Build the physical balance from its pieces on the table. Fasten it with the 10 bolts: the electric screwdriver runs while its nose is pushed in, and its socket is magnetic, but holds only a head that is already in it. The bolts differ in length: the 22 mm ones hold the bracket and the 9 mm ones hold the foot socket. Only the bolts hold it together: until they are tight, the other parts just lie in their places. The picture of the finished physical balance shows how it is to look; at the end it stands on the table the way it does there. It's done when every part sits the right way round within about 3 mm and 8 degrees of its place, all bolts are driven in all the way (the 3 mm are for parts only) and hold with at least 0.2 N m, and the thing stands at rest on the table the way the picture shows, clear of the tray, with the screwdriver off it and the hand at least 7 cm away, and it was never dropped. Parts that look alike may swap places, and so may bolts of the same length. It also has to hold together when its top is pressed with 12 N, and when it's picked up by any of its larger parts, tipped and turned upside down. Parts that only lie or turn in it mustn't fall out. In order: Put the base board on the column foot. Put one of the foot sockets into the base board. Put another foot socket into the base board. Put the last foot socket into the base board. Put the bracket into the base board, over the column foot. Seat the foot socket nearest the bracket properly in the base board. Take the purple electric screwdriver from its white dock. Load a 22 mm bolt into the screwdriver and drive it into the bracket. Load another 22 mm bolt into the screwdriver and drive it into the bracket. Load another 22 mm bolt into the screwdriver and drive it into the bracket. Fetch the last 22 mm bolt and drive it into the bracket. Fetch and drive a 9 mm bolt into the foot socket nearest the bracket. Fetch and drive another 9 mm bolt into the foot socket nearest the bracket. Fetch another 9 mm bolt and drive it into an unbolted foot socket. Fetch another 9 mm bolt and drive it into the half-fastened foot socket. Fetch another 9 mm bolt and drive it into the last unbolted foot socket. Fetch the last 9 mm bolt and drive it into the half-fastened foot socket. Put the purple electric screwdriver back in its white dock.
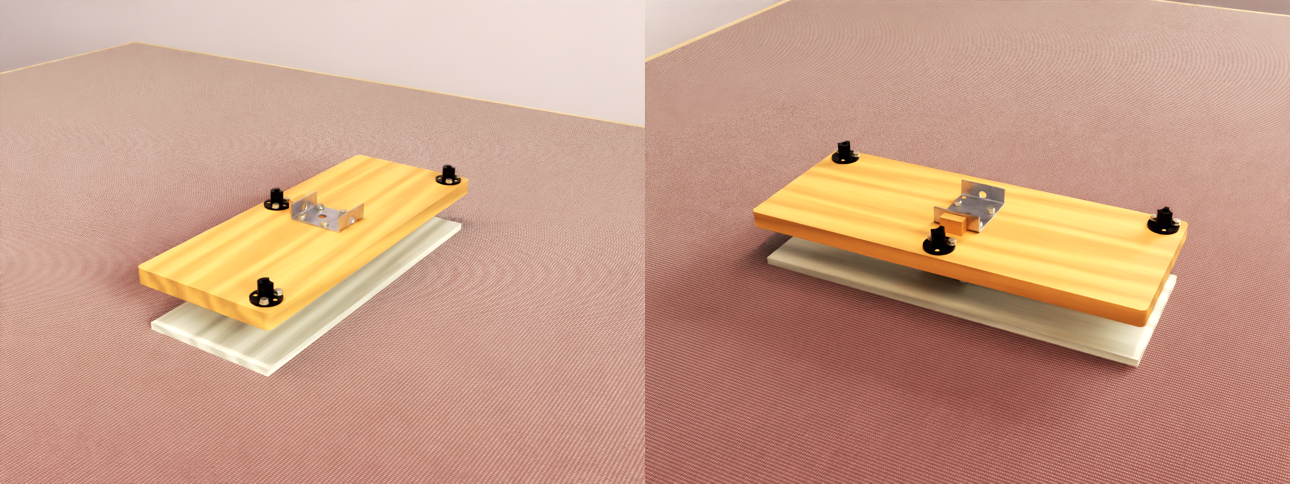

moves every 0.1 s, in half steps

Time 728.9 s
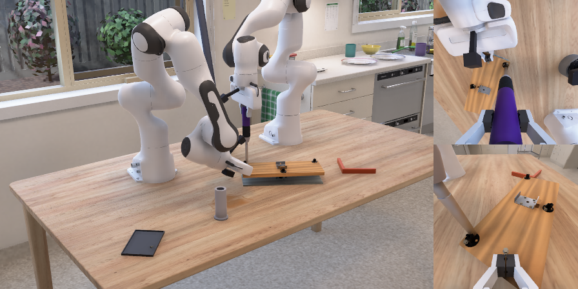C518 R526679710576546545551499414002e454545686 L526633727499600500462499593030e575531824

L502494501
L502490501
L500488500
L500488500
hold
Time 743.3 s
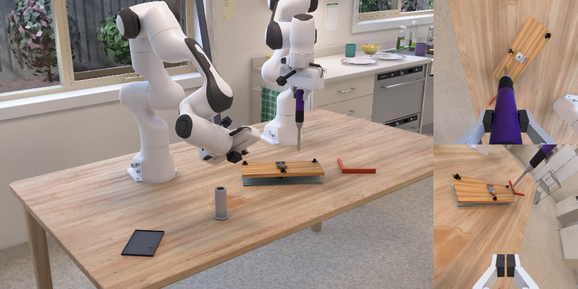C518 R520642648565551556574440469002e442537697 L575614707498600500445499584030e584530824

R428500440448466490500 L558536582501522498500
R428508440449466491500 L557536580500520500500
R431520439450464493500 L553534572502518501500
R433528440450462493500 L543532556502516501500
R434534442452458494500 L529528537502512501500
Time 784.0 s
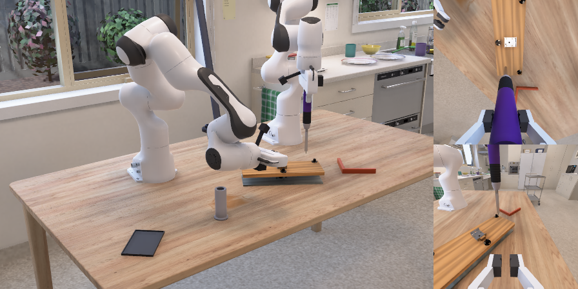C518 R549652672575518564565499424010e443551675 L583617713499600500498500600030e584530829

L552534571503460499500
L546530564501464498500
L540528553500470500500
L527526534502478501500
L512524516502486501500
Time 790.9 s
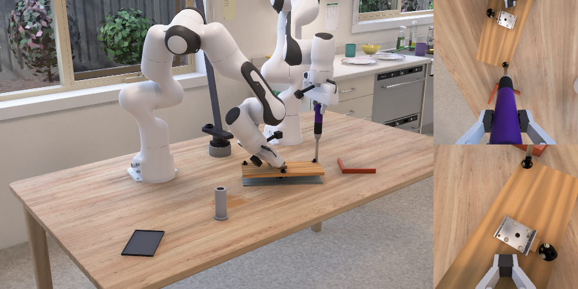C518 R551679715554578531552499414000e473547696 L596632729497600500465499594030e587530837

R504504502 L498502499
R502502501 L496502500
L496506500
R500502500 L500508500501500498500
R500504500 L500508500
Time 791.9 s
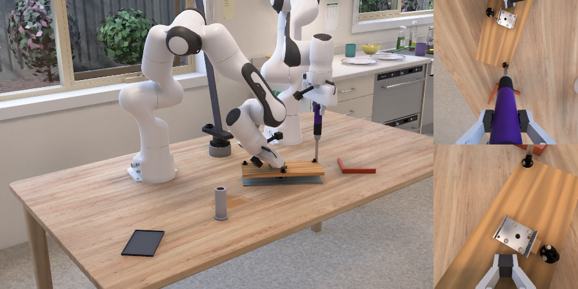C518 R551680715554578531552499414000e474548695 L595633729498600501465499594030e587530836

hold
hold
hold
L499506502
L499502502
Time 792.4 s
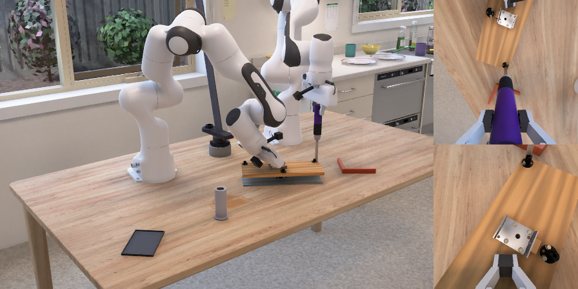C518 R551680715554578531552499414000e474548695 L595633729498600501465499594030e587530836

L499498502
L500498500
hold
hold
hold
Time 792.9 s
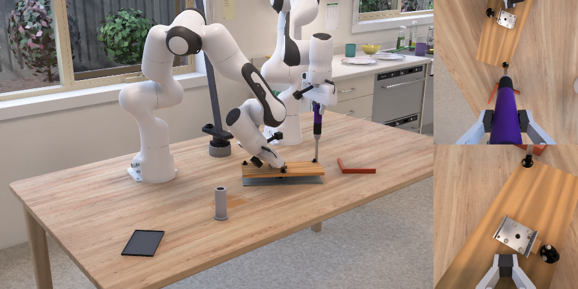C518 R551680715554578531552499414000e474548695 L595632729499600501465499594030e587530837

hold
hold
hold
hold
L500506500
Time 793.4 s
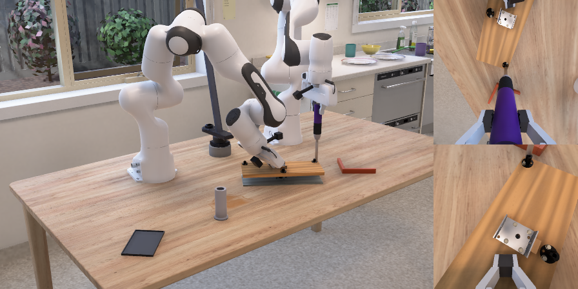C518 R551680715554578531552499414000e474548695 L595632729499600501465499594030e587530837

L500508500
L500508500
L502508501
L501510503
hold
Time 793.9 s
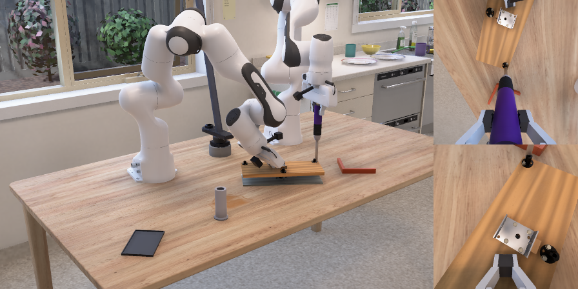C518 R551680715554578531552499414000e474548695 L595633729498600501465499594030e587530836

L500508500
hold
hold
hold
hold
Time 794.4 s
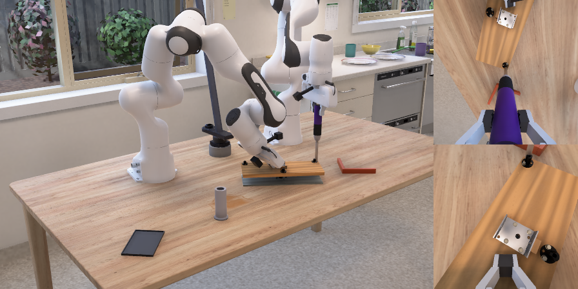C518 R551680715554578531552499414000e474548695 L595633729498600501465499594030e587530836

hold
hold
L499508502
hold
L501508503
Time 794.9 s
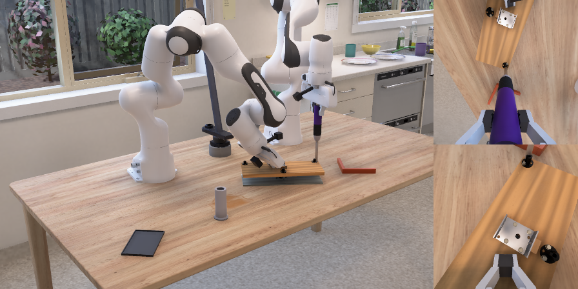C518 R551680715554578531552499414000e474548695 L595633729499600501465499594030e587530836

hold
hold
hold
hold
hold
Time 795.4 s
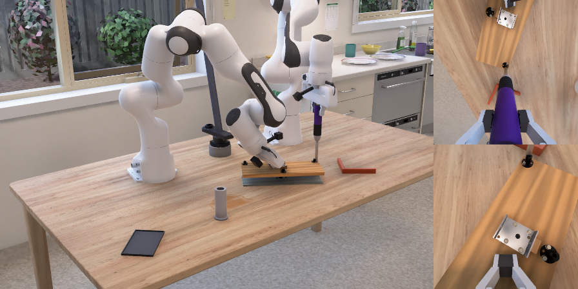C518 R551680715554578531552499414000e474548695 L595633729498600501465499594030e587530836

L499508502
hold
hold
hold
L500508500
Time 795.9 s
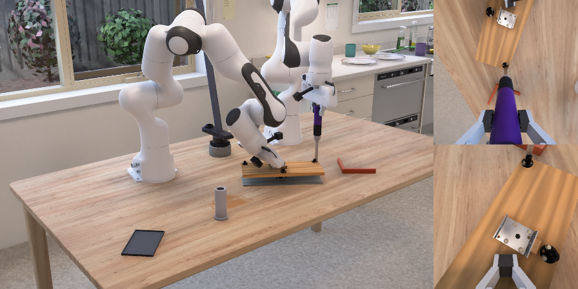C518 R551680715554578531552499414000e474548695 L595634729499600501465499594031e587530836

hold
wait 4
L500508500
hold
hold
hold
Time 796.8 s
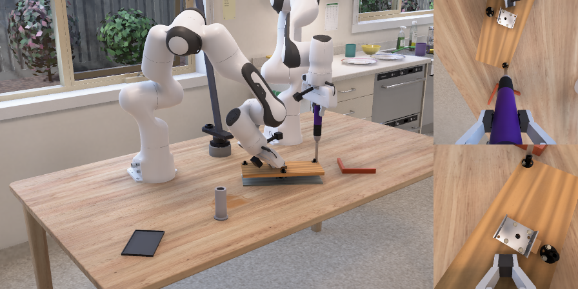C518 R551680715554578531552499414000e474548695 L595634728499600501465498594031e587530835

hold
hold
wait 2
L502502501500496500500
L502496501500492500500
L501494503
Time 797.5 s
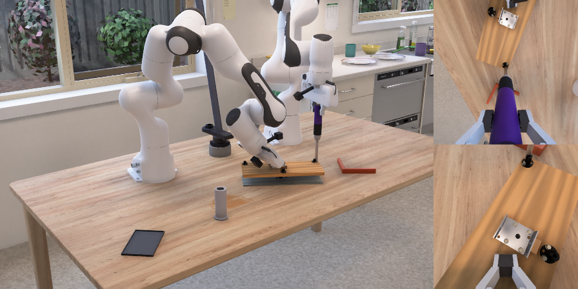C518 R551680715554578531552499414000e474548695 L595633728498600501462498592031e587530836

L499496502
L500494500
L501492498
L500488500
L500488500
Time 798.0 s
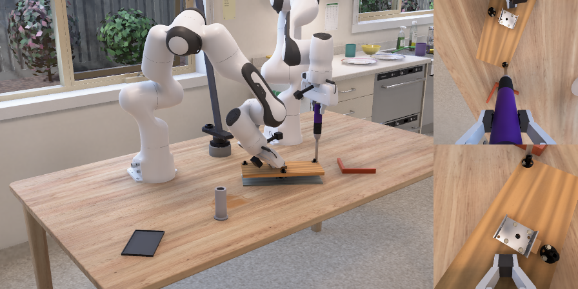C518 R551680715554578531552499414000e474548695 L595631729498600501462498592031e587530837

L500492500
L500496500
hold
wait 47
R498500499 L500490500
R491482496 L500474500
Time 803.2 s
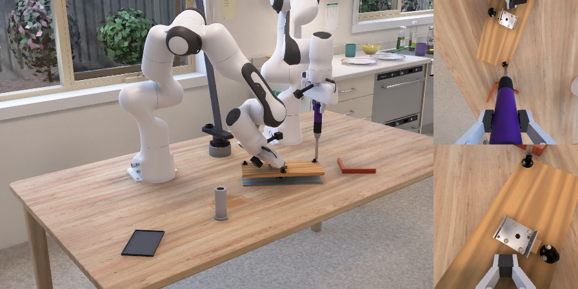C518 R551680715554578531552499414000e474548695 L595631729499600501462498592031e587530838

R486456487503500497500 L495452491
R484430473508498488500e420454517 L485436476
R482420461515494480500 L467436457
R481418448521490472500 L451448439
R481424439526490470540 L442462428500502500500
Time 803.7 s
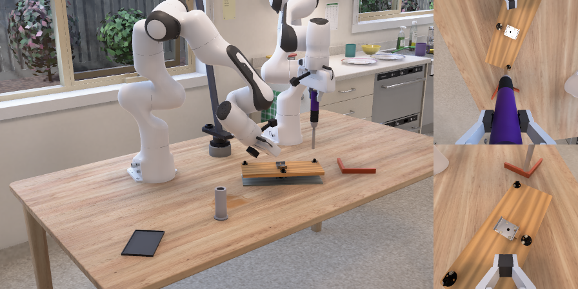C518 R547663707562567540555500416000e456536705 L589617720498600501461498592031e585530835

R483426431528492466540 L438468422
R485426425529492465540 L437470424498502499500
R485424421527492464540 L436470428
R487426422527492464534 L438470429498502499500
R490426423528494462500 L437470426
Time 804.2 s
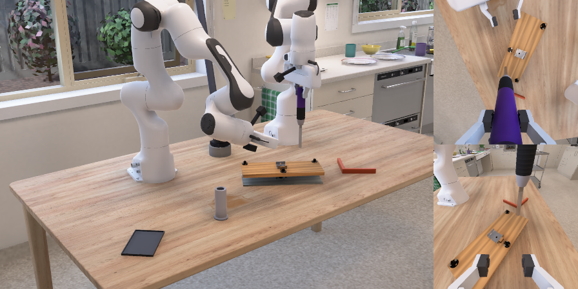C518 R543644688574535558561502421049e449533708 L573609701499600501463499593031e581531818

R491428422528494462500 L437470426
R490428419527494464500 L437466424
R490434423524496465500 L439468425498502499500
R492442435522498470500 L442472428
R493454451517498477500 L451484439499502502500
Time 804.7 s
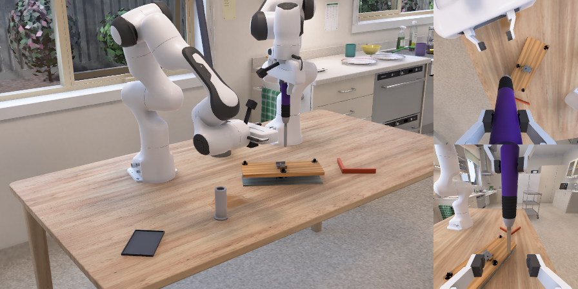C518 R541626669576499565565500424055e436541689 L556601681500600501464499593031e575538800

R495468467512498483500 L467498455499502502500
R498482479507500490500 L481512474e485516476
R500492491 L491518490
L496516498
R500500500501500498500 L502508501
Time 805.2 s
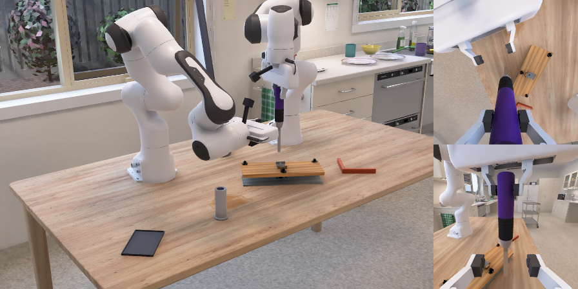C518 R540622664575490565565499424055e434544684 L551604674499600501465499594031e572542793

hold
hold
L500498500
hold
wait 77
R507498505
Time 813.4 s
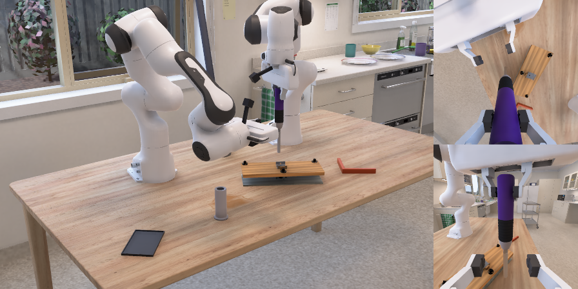C518 R540622664575489565565499424055e433544684 L551604674499600501465499594031e572542793

R519498517
R531498529
R541500536
R542500538
R537500534
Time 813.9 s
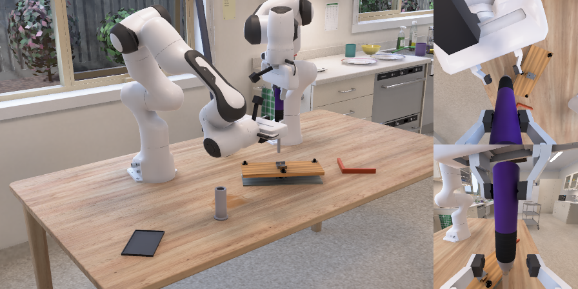C518 R550621672575489565565499424055e437544684 L551604674499600501465499594031e572542793

R528500526
R521500518
R514500513
hold
hold
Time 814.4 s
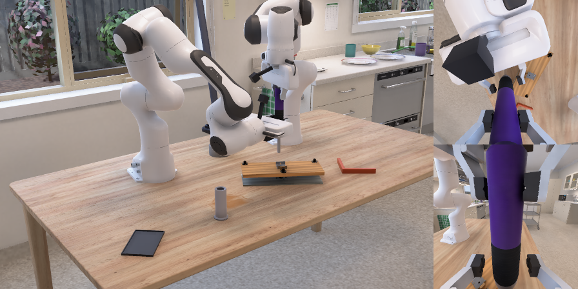C518 R554622676575489565565499424055e439544684 L551604674499600501465499594031e572542793

R500500500500500500460
R500500500500500500460
R500500500500500500460
R500500500500500500460
L500500500
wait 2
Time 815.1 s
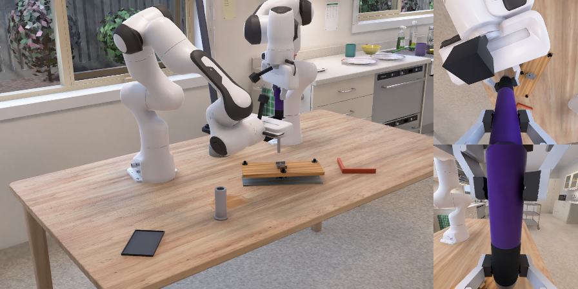C518 R554622676575489565565499424031e439544684 L551604674499600501465499594031e572542793

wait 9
L500500500500500500525
hold
hold
hold
hold
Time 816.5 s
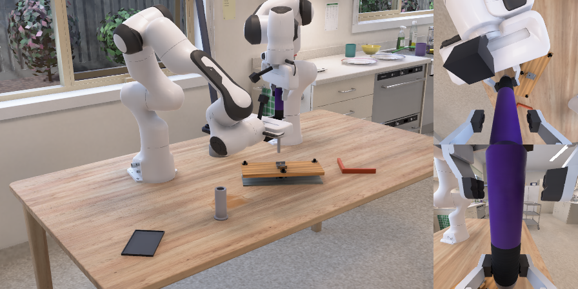C518 R554622676575489565565499424031e439544684 L551604674499600501465499594056e572542793

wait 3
L500492500
L500474500
L502450501500498500500
L504426502500494500500
L517424512500486500500
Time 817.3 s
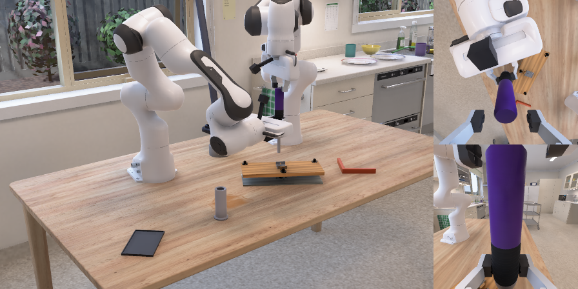C518 R554622676575489565565499424031e439544684 L551594675499600501463499593056e572542794

L544456535501476498500
L568494554501470498500
L575520564502468501500
R495500496e493502497 L576530566502466501500
R483500488499496502500 L576534565500466500500
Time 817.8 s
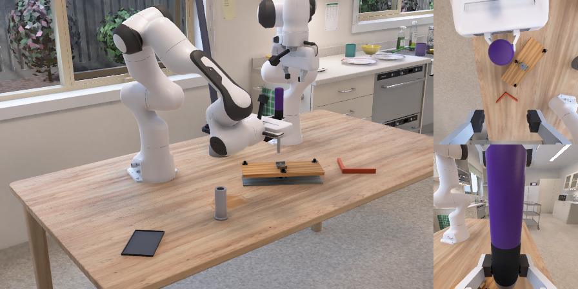C518 R553622676575489565565499424031e439544684 L567592688499600501440499580056e578535808

R466502474499492502500 L576532565500468500500
R444504458497488501500 L576532566500468500500
R428508446497484501500 L576532566500468500500
R418508438498482504500 L574530566501468498500
R416508439499482502500 L575530564503468499500
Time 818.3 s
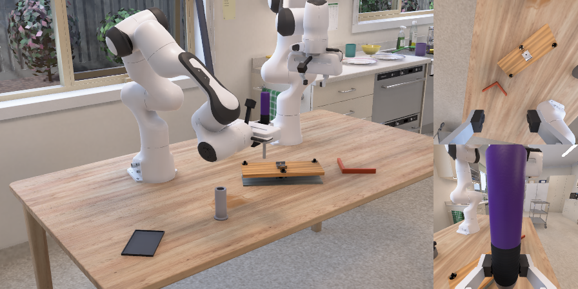C518 R538623665568492573573499432031e433546681 L587601705499600500418499558056e584530825

R415508436500482500500 L579530564502468501500
R417508437500480500500e464536462 L581530564500466500500
R418508437500480500500 L578530565500466500500
R418508437503480499500 L577532567501468498500e516502549
R418508439503480497500 L577532569503468499500
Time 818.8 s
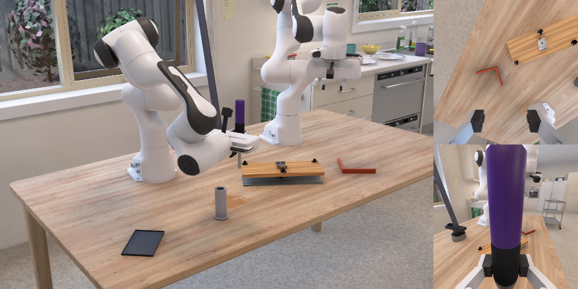C518 R516625648555492583584499445031e425555672 L608609723499600500405499530056e587530838

R421510445503482497500 L568530563502470501500
R435518454503484497500 L559526555500474500500
R454526466503488497500 L545522542501480498500
R475528482503494499500 L529514528501488498500
R492528494 L518508514500492500500
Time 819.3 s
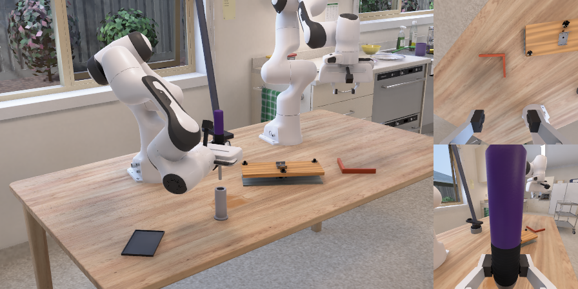C518 R501631638545489589589499455031e421565664 L622616736499600501400499509056e588530846

R501534498 L508502506500496500500
R501546498e495530482
R500556500
R502560501
R502564501
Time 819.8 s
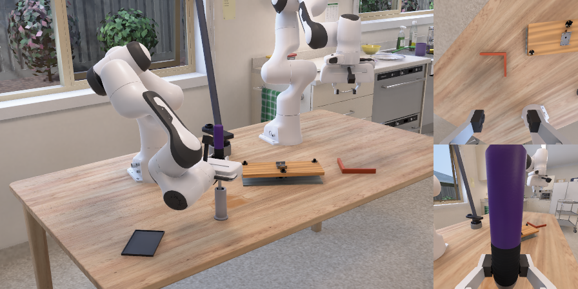C518 R501644637544489589589499455031e421573659 L623616736499600501400499507056e588531847

R502566501
R500566500
R502558501
R499546502
R501530503
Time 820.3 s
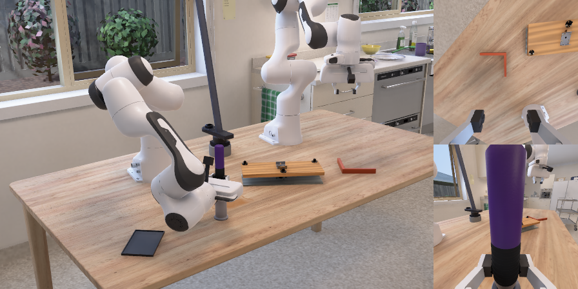C518 R501660638544489589589499455031e422583654 L623616736499600501400499507056e588531847

R501516503
R500508500
R501504498
R500504500
R502504501
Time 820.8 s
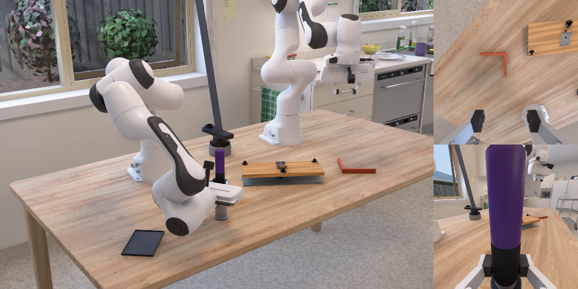C518 R501662638544489589589499455031e423585654 L623616736499600501400499507056e588531847

R499506502
R499506502
hold
R501508503
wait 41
R501506503
R501502503
R499500502500500500527
hold
hold
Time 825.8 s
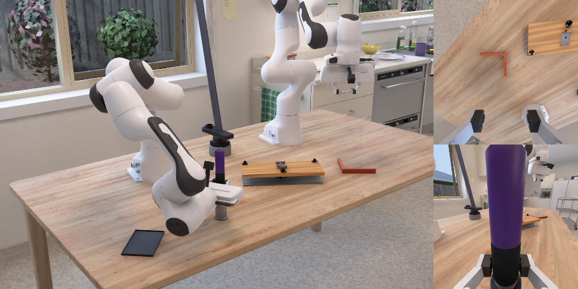C518 R501663638544489589589499455040e423585654 L623616736499600501400499507056e588531847

hold
R500500500
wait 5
R499500497
R494498489e492508499
R488498477
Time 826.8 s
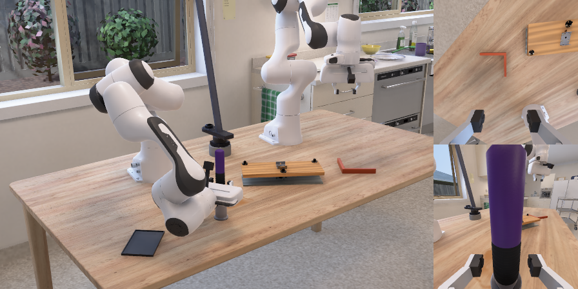C518 R501663637544489589589499455058e422586654 L623616736499600501400499507056e588531847

R479498462
R477498453
R473496447
R476496450
R479498458
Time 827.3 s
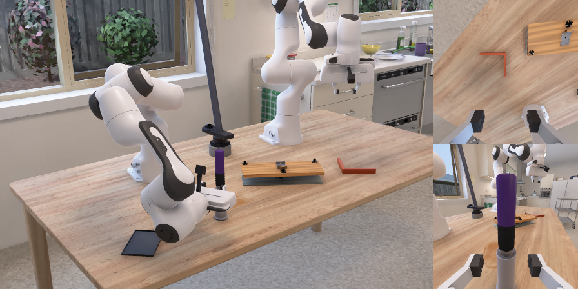C518 R495662625545490589589499455058e422592652 L623616736499600501400499507056e588531847

R488500473
R494498489
hold
R500500500
hold
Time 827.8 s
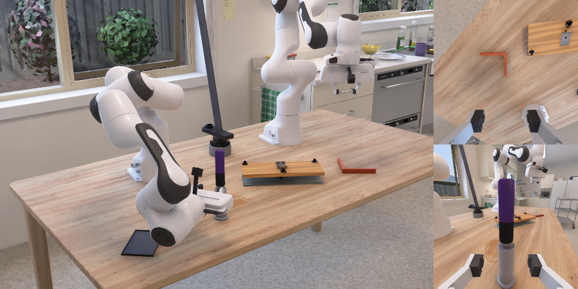C518 R493661621544490589589499455058e422594651 L623616736499600501400499507056e588531847

hold
hold
hold
hold
hold
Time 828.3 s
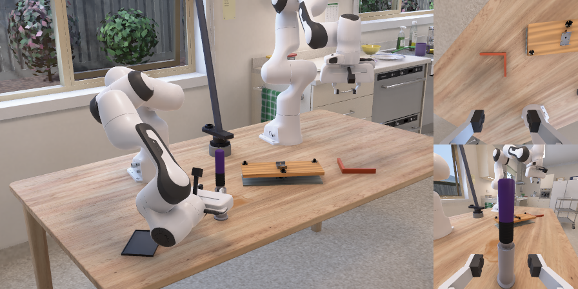C518 R493662621544489589589499455058e422594651 L623616736499600501400499507056e588531847

hold
hold
hold
hold
hold
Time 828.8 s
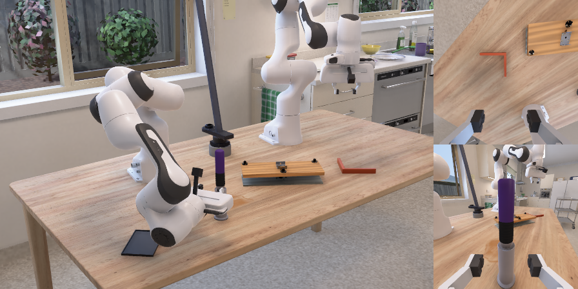C518 R493662621544489589589499455058e422594651 L623616736499600501400499507056e588531847

done
